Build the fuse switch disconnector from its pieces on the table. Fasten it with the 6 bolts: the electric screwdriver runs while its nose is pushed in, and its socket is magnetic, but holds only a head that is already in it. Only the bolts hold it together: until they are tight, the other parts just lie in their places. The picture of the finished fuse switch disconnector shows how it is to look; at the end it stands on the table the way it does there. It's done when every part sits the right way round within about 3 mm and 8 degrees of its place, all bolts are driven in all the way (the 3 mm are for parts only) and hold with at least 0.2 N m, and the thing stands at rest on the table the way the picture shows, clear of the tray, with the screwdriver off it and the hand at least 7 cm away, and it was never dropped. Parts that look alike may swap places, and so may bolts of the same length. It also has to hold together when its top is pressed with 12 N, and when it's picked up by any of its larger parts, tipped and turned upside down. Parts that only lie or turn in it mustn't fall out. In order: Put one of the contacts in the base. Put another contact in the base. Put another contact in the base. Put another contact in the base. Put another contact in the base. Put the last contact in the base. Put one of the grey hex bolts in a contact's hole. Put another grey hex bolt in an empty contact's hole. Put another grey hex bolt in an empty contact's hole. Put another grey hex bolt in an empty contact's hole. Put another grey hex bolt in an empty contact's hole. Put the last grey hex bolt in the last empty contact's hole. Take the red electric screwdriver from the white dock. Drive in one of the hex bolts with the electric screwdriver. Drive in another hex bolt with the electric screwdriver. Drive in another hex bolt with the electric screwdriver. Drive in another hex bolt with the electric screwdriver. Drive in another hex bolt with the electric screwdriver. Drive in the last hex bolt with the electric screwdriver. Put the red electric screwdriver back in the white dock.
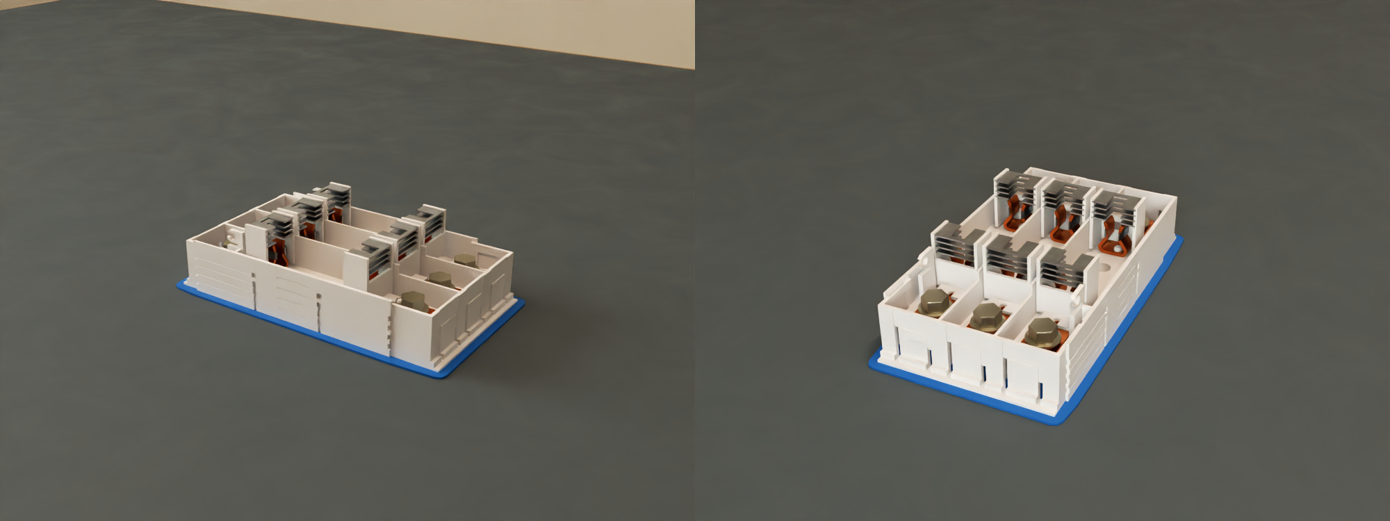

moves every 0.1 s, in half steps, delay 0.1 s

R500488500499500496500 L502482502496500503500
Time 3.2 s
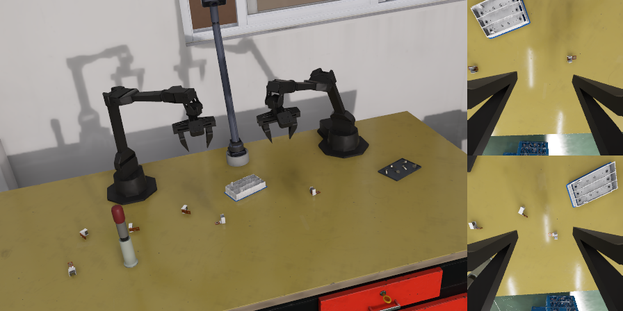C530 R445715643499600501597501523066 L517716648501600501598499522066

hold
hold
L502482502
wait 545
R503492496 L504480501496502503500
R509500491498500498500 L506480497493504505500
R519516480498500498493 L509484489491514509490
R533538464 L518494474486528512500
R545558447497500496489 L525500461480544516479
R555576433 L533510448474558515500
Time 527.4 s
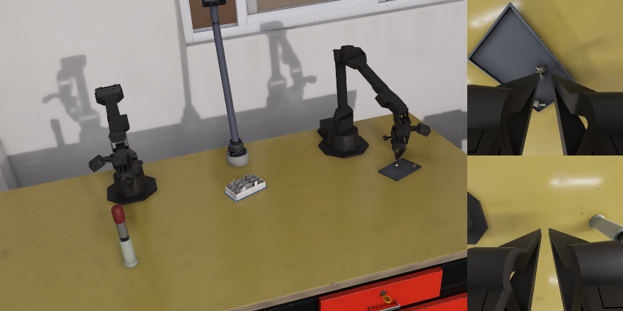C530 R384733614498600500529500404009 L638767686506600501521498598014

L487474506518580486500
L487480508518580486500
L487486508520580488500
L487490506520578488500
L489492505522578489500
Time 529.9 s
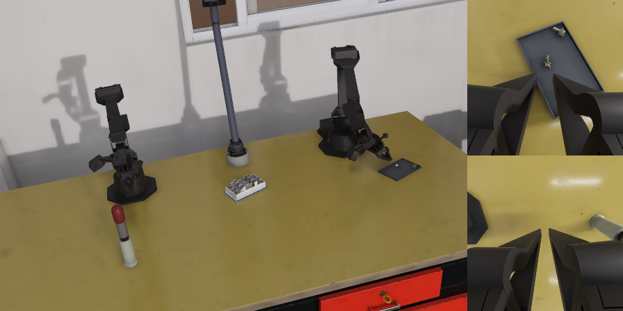C530 R384733614498600500529500404009 L627768684559581499507494400018

hold
hold
hold
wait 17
L502502498500500500500
L506506499
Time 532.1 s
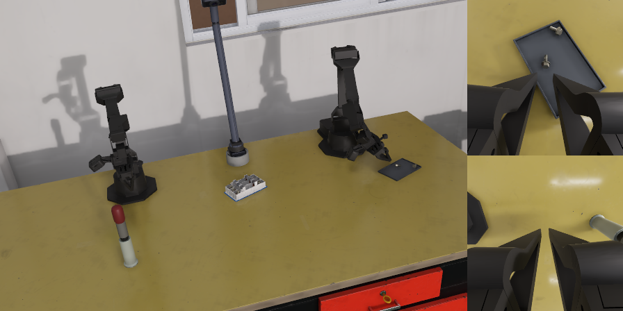C530 R384733614498600500529500404009 L627768684560580498503495400018

L514512500
L524520501498498500500
L528526502
L528528504
L522526503500500500500
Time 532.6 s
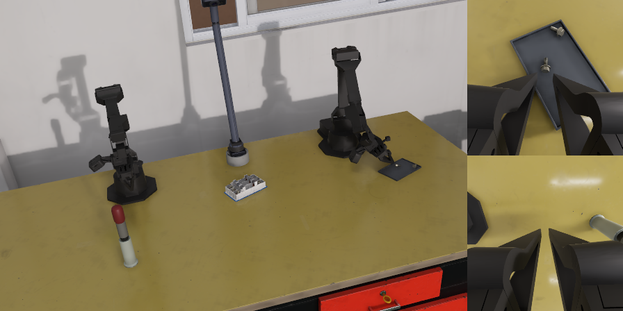C530 R384733614498600500529500404009 L631772684560580498505494400018

L516522502
L508516501
L504514501
L502510500
L502510500
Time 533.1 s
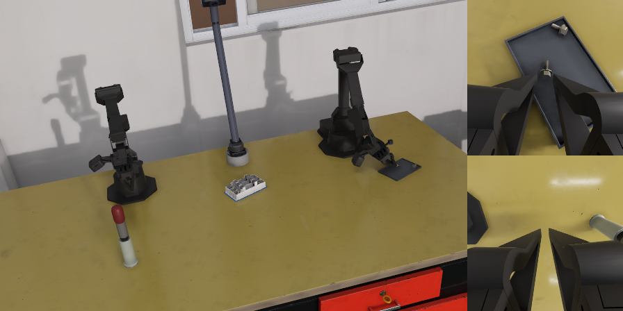C530 R384733614498600500529500404009 L633776684560580498505495400018

hold
hold
hold
L499506504500498502500
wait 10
L499504504500498502481
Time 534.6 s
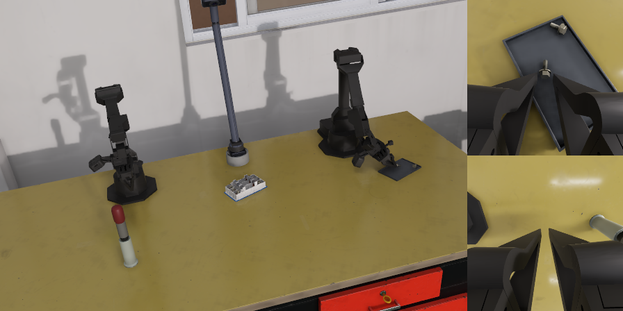C530 R384733614498600500529500404009 L633776684560580498504495400019

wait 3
L498504500
L499496494496498501500
L502486488494498499500
L502474484492498499500
L504462484
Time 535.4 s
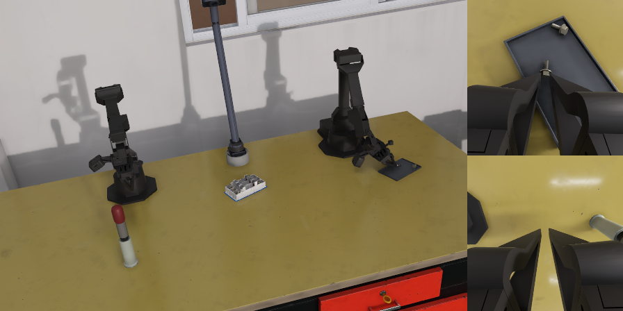C530 R384733614498600500529500404009 L633776684560580499504495400010

L504450484492500497500
L504446488
L504454488
L502464488
L502474488
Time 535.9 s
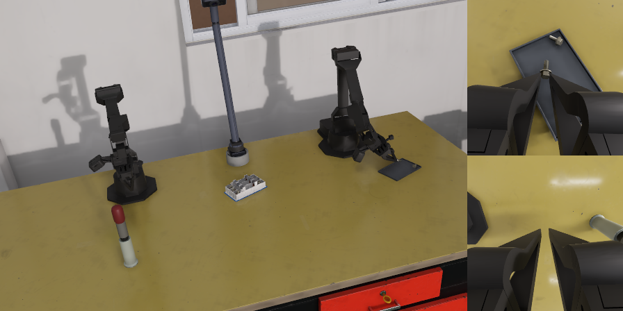C530 R384733614498600500529500404009 L634770684561579498504494400010

hold
hold
L502486488
hold
hold
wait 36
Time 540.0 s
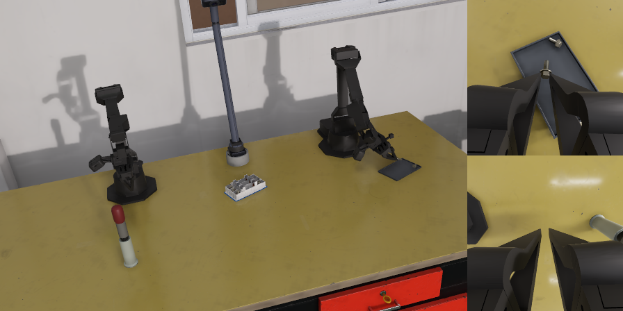C530 R384733614498600500529500404009 L634768683561579498504494400010

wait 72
L497492492498502500500
L493496489500502502500
L475496477503504506500
L453492458504506513500
L427486440505510521500
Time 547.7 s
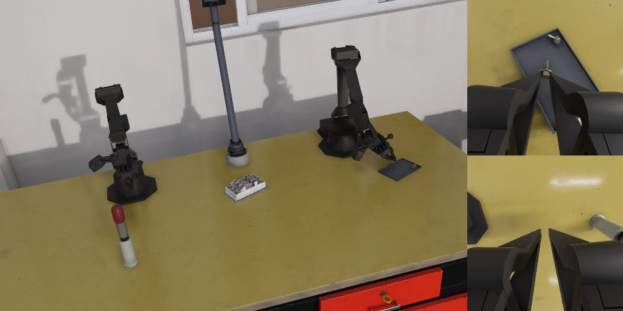C530 R384733614498600500529500404009 L632768682559581498503496400010

L402480429505514527500
L385480426506518533500
L374482429505520535500
L367488436507520537500
L362490442505520537500
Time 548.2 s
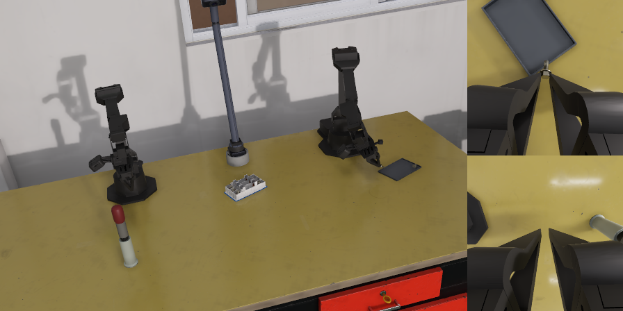C530 R384733614498600500529500404009 L611766670542591498491501400010

L357492449505520537500
L355494455505522535500
L354492463507522535500
L353490469507524535500
L352486477507524537500
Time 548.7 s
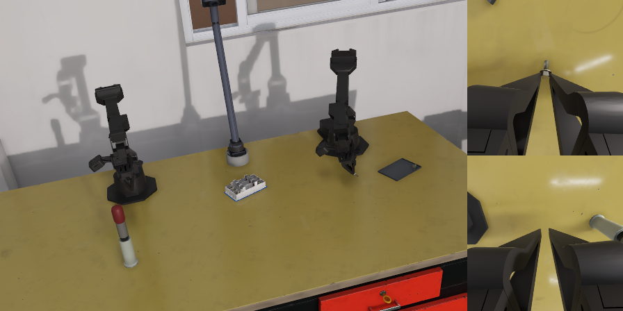C530 R384733614498600500529500404009 L583766662518598499475504403010

L351484482505524537500
L350482490505524535500
L349480496505524535500
L348478502507524535500
L352474509507526537500
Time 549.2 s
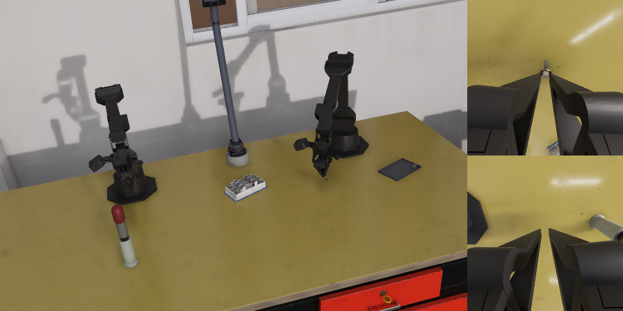C530 R384733614498600500529500404009 L554765661495600504457501410010

L353472513507526537500
L352472519507526537500
L351472525507526537500
L348472533507526537500
L350472539505526539500
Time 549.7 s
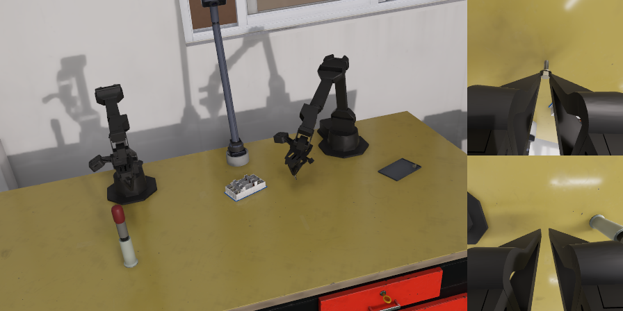C530 R384733614498600500529500404009 L526762665472595514442495419010

L353470543507526539500
L359470546505526539500
L363468549507524539500
L379474547505522535500
L398484541504518531500
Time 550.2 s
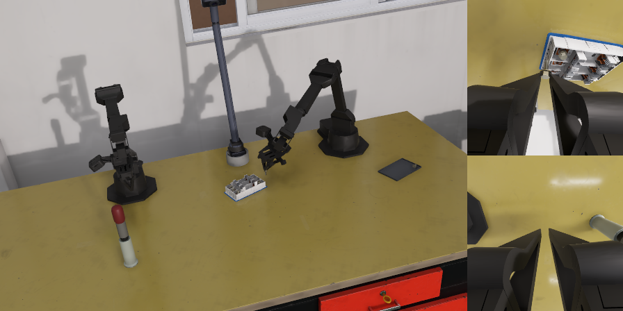C530 R384733614498600500529500404009 L499759675454585526430483431010

L428502529503512523500
L457520519
L479522507501500506500
L490516503
L496510501
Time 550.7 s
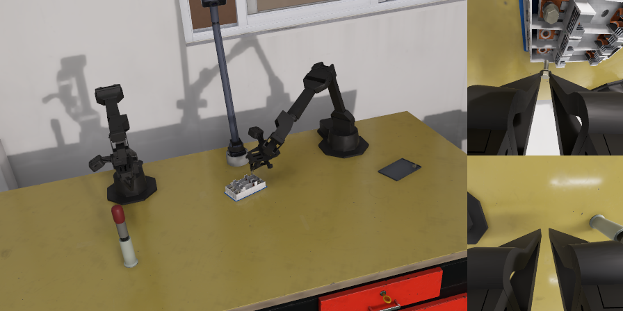C530 R384733614498600500529500404009 L488762681448579532427477436010

hold
hold
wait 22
L496494499
L496498499
L496502499
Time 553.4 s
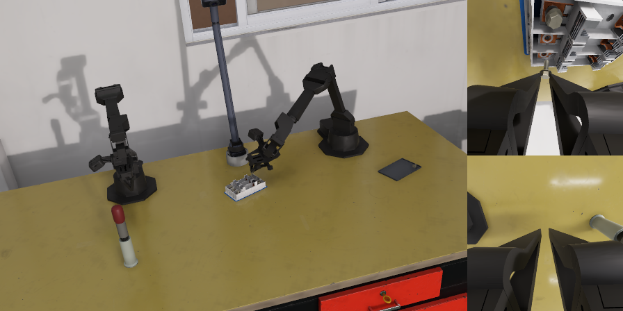C530 R384733614498600500529500404009 L488764681448579532427478435010

L496504499
L496506501
L496504501
L496502501
hold
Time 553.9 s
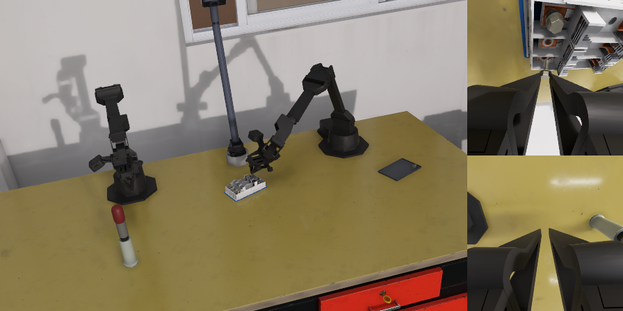C530 R384733614498600500529500404009 L488766681448579532427478435010

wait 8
L498494502
hold
L498496502
L498498502
L498500502
L498500502
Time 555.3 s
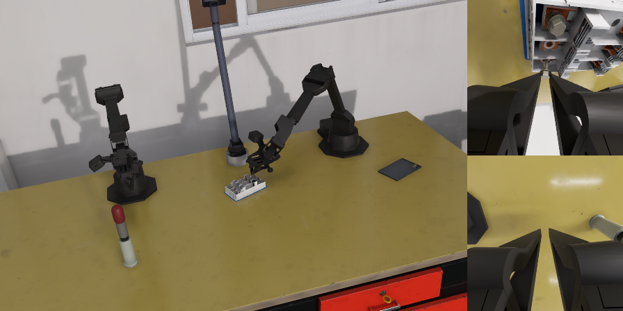C530 R384733614498600500529500404009 L488767681448579532427478435010

L499500504
hold
hold
L497496504
hold
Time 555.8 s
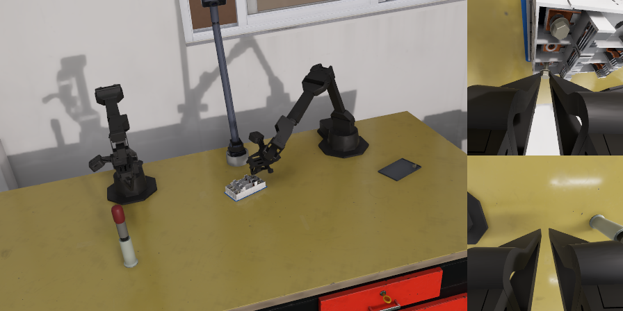C530 R384733614498600500529500404009 L488768681447579532427478435010

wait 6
L498492502
L494490499
L492488499
L492488497502500500500
L490488497504502499500
L490488497507502495500
L490488497507500493500
L490488497507500493500
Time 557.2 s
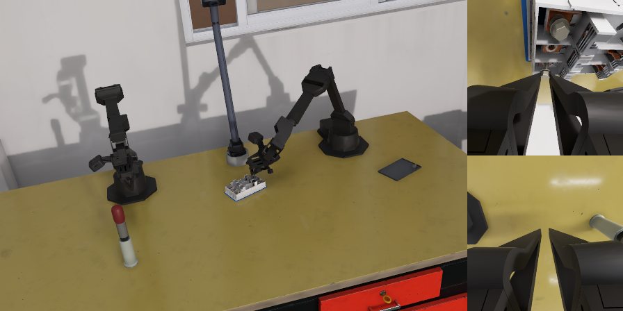C530 R384733614498600500529500404009 L488768681449579534427481435010

L490490497507502493500
L490492497509502493500
L490492497509502493500
L488494496509500491500
L490494497509500491500
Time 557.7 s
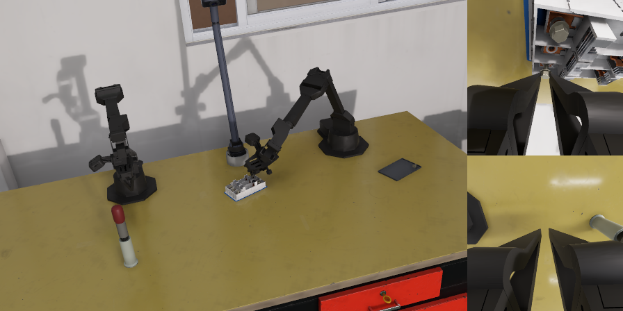C530 R384733614498600500529500404009 L488768681454580539426490434010

L490492497507502493500
L490490497505502495500
L490490497
hold
hold
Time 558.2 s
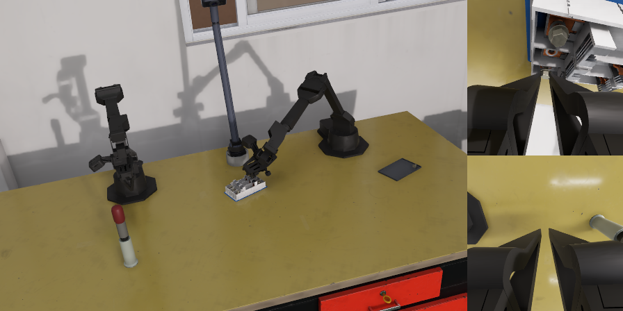C530 R384733614498600500529500404009 L487769680460580544426499433010

hold
hold
hold
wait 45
L492486497500500502514
L492486497500500502504
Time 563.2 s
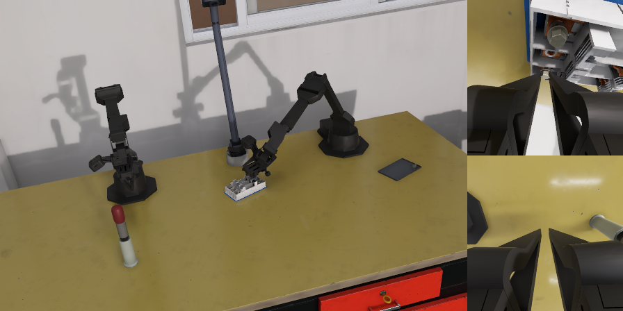C530 R384733614498600500529500404009 L487769680460580544426500433011

L492482497497500504500
L491472495495500507500
L489458494493500509500
L491444495
L495428491493498507500
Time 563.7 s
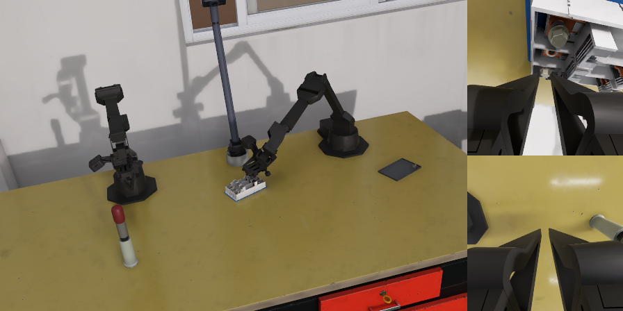C530 R384733614498600500529500404009 L487769681460580545425500433014

L505416480493494507500
L519416462493490505500
L543430433492480501500
L568448412490472497500
L586462398489466494500
